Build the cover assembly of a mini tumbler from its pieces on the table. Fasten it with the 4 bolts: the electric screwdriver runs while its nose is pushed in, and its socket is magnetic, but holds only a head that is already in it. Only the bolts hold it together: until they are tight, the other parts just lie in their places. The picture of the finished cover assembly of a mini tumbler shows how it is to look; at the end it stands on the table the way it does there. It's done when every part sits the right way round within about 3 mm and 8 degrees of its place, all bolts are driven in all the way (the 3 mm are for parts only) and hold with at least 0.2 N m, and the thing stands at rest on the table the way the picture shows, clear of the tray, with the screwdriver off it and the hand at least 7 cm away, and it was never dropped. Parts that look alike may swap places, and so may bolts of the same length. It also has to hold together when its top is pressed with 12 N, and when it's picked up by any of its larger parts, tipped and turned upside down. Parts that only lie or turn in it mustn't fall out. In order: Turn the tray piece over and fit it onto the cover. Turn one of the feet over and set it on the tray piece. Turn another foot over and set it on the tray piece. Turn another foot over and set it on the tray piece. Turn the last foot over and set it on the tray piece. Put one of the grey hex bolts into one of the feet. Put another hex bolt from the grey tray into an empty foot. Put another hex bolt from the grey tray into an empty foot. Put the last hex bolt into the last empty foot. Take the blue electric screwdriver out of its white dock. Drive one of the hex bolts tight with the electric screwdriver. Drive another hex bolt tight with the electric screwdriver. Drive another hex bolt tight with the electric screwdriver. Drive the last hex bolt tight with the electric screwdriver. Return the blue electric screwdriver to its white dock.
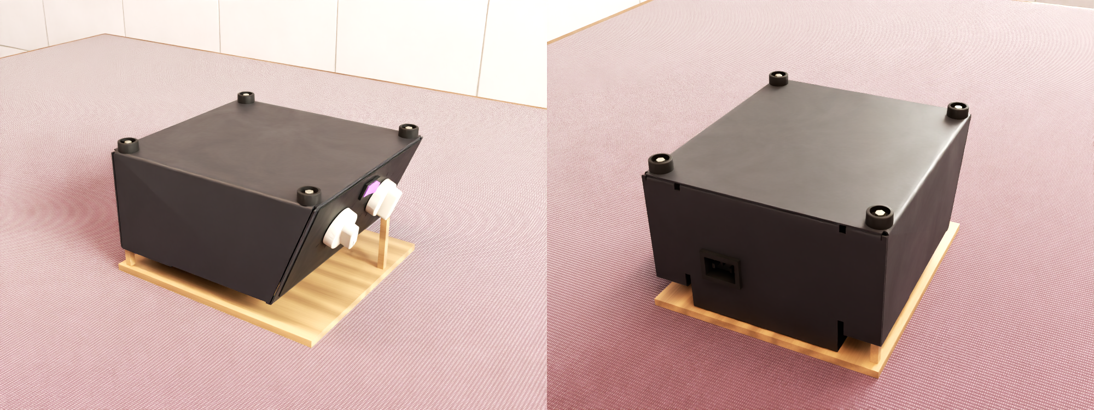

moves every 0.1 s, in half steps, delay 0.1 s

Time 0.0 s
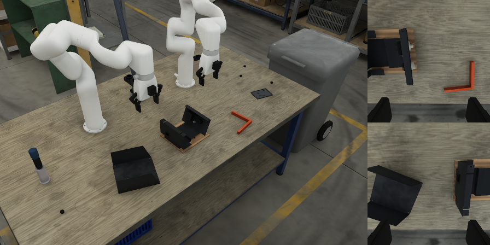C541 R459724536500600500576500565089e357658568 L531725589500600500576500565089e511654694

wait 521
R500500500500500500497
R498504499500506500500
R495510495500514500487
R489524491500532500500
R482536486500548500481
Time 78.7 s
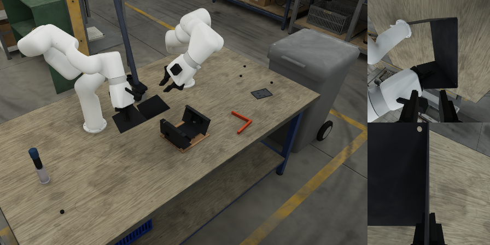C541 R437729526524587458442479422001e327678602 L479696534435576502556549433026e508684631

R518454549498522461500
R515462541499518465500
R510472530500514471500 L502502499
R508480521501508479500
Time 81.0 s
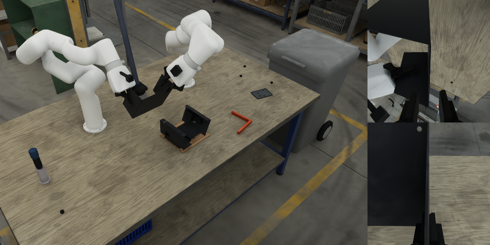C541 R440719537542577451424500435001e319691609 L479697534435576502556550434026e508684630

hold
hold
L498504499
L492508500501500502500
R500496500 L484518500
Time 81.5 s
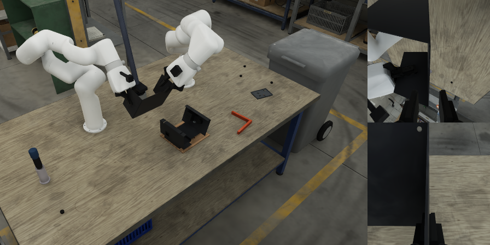C541 R440719537542577451424500435001e319691609 L478698534434575502556551434026e507683631

L477526500501500502500
L471532502501502502500
L474534503
L478524502
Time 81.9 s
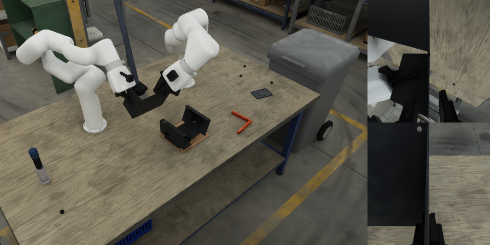C541 R440719537542577451424500435001e319691609 L473704534433574503555551434026e503679634

L484516502e480490510
L492508502
L498502501
hold
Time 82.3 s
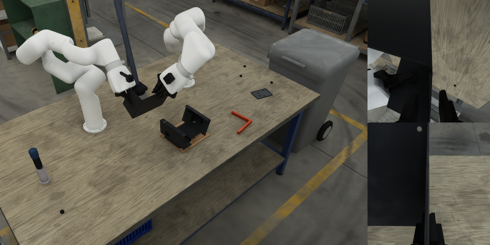C541 R440719537542577451424500435001e319691609 L471706534433575502555551434026e500678635

L500500500500500500473
hold
hold
hold
hold
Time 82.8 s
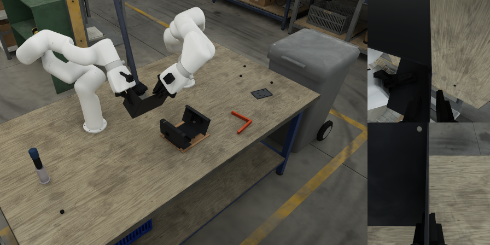C541 R440719537542577451424500435001e319691609 L471706534433575502555551434010e500678635

hold
hold
R500498500501500496500
hold
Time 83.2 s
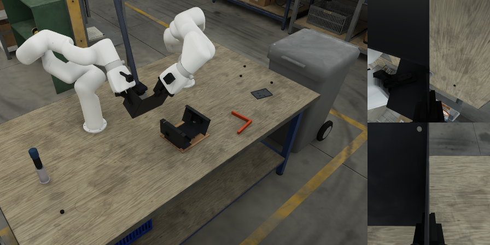C541 R440719537542577451424500435001e319691609 L471706534433575502555551434001e500678635

hold
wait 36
R502498499500500500520
hold
hold
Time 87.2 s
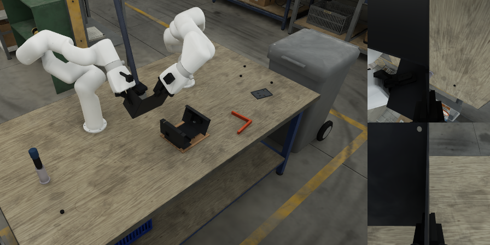C541 R441719537542577451424499435001e320691609 L471706534433574502555551434001e500678636

hold
R499506502
hold
hold
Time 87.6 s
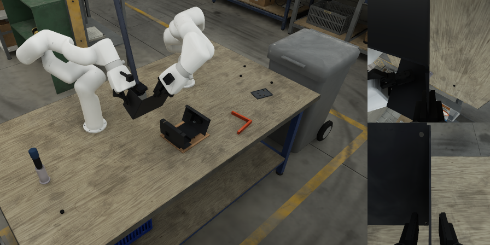C541 R441719537542576451424500435026e319691609 L471706534434575502555550433001e500678636

R497496503
R494488508e490510492
R490474515
R483466521
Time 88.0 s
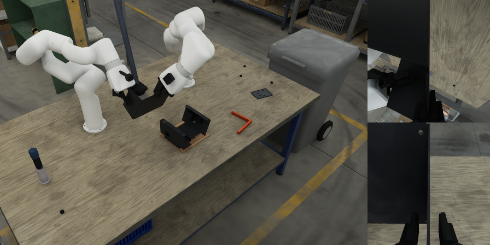C541 R440718538542576451424500435026e318693608 L471706534434575502555550433001e500678636

R476452527
R471452529
R474452528
R480460524
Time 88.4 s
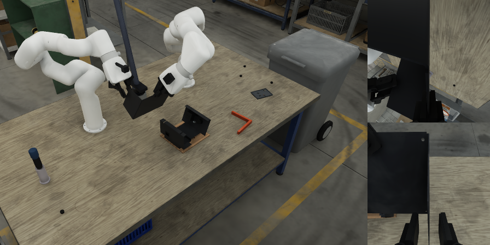C541 R434707544543576451424500435026e314700608 L471706534434575502555550433001e500678636

R487470520
R491482513 L500498500
R495492505 L498496494498504499500
L497496488493508496500
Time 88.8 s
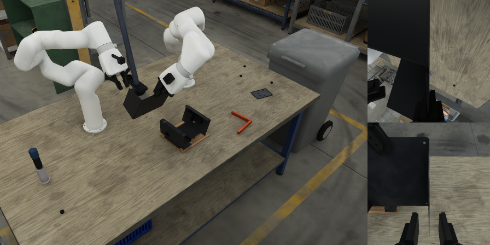C541 R432703547542576451424500435026e314701607 L471706534434575502555550433001e500678635

L495494483483514490500
L496496478475520486500
L496496476469526484500
L496500476466530482500
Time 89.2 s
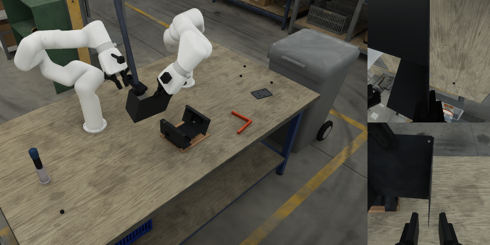C541 R432703547542576451424500435026e314701607 L470706530442581498550534421001e499681633

L499498480462530481500
R502500501500500500504 L502496485460530484500
R510498506501496502500 L505500495459530486500
R519498509501492502514 L511504501459530488500
